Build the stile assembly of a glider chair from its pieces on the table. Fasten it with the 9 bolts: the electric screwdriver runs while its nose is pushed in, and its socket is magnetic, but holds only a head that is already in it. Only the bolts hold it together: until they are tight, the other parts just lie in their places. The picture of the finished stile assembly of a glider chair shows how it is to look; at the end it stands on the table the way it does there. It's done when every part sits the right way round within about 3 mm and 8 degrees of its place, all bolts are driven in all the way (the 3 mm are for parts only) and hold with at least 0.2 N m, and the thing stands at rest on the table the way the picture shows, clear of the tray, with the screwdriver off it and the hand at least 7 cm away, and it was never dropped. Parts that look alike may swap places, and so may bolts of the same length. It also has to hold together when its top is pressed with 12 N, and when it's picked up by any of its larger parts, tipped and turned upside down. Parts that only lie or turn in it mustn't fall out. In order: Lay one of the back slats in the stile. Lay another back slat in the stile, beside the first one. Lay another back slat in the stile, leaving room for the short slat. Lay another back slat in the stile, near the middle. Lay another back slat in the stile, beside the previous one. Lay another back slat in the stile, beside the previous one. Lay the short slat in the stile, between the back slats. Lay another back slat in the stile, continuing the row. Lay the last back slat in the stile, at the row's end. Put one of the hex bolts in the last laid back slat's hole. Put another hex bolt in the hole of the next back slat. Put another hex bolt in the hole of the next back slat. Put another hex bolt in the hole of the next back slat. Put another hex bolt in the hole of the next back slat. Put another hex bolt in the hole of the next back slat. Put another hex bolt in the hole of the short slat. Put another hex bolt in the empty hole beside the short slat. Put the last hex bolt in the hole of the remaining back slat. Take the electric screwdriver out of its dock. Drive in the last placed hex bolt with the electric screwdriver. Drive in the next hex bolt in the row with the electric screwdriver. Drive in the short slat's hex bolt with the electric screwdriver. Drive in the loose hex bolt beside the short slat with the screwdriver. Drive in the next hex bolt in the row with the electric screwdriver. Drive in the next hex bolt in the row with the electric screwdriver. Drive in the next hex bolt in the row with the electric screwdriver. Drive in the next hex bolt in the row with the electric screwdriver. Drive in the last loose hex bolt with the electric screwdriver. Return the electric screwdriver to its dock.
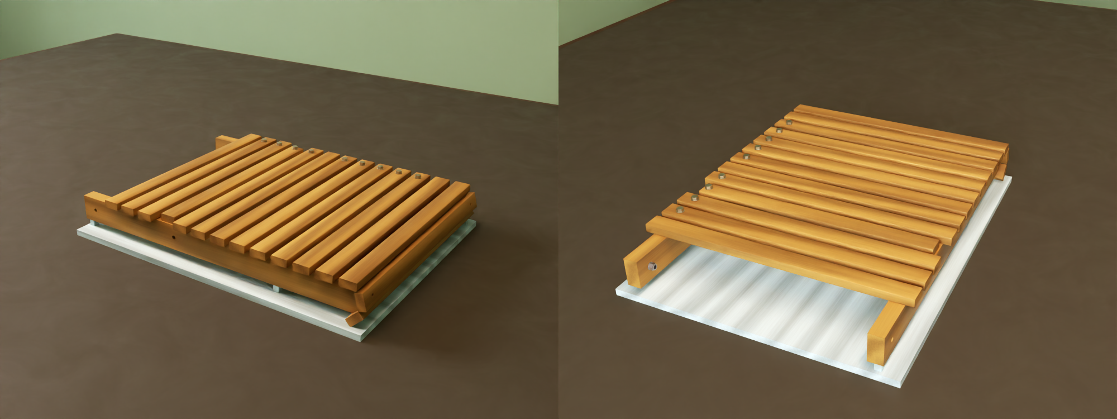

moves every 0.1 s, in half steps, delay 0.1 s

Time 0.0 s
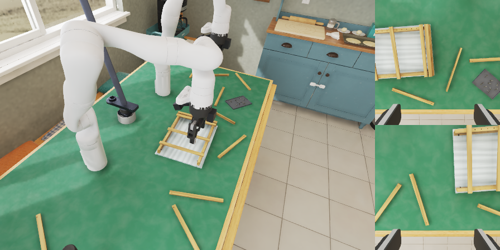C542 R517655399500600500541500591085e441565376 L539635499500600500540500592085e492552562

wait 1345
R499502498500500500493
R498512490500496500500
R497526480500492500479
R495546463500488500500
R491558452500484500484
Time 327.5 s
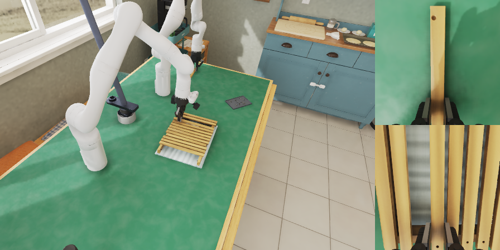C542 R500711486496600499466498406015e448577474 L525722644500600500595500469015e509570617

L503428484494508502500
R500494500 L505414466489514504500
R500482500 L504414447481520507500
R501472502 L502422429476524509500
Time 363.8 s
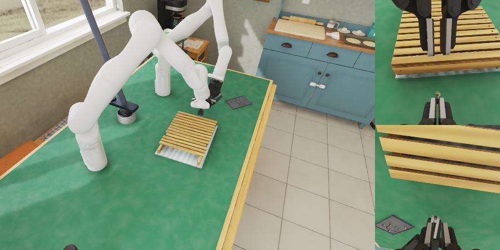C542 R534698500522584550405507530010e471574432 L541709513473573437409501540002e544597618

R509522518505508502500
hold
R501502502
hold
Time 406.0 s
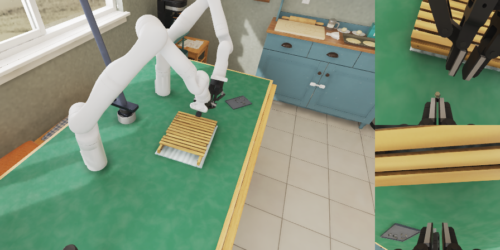C542 R536703504523582553409500540011e474578437 L544707515484590460402491520002e535575593

L482510492493530488500
L492508496497514497500
hold
hold
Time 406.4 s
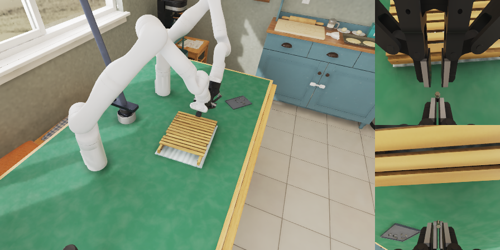C542 R536703504523582553409500540011e474578437 L541709513482590459408500540002e538578595

hold
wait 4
L500500500501500497500
hold
L498498501500500500500
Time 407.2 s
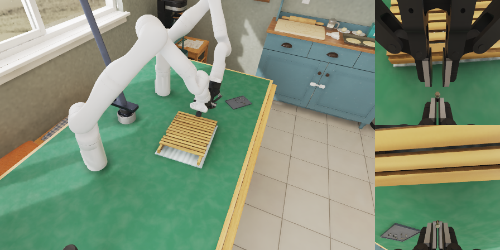C542 R536703504523582553409500540011e474578437 L541709513483590459408500540002e538578595

L500500500
hold
hold
hold
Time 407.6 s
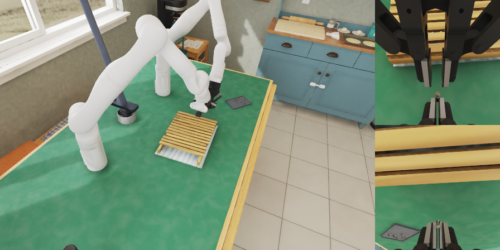C542 R536703504523582553409500540011e474578437 L541709513483590459408500540002e538578595

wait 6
R501504502
R503512508
R504520511498502501500
R505518513
R503514509
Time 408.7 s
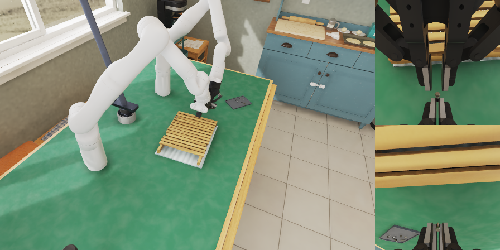C542 R536705506523582552409500541011e475579439 L541709513483590459408500540002e538578595

R502510506
R499506504
hold
R500500500500500500496
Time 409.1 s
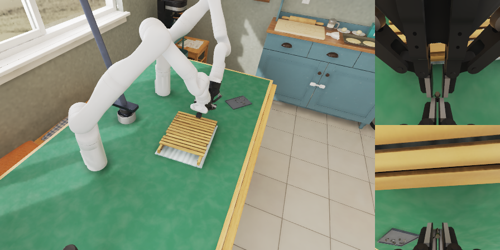C542 R537708507523582552409500541011e476581440 L541709513483590459408500540002e538578595

hold
hold
hold
hold
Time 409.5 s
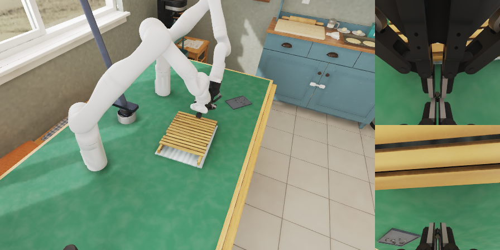C542 R537708507523582552409500541006e476581440 L541709513483590459408500540002e538578595

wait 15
L500500500500500500503
hold
hold
hold
L501496502
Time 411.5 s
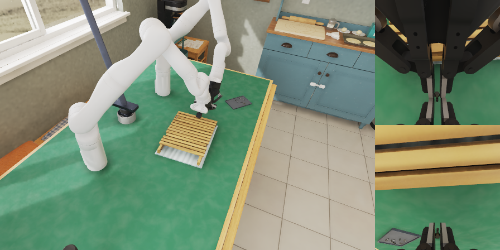C542 R537708507523582552409500541006e476581440 L541709513483590459408500540008e538578595

L502486506
R499496498 L504476511
R496484489 L507474512
R486472480496498501500 L509480512501498502500
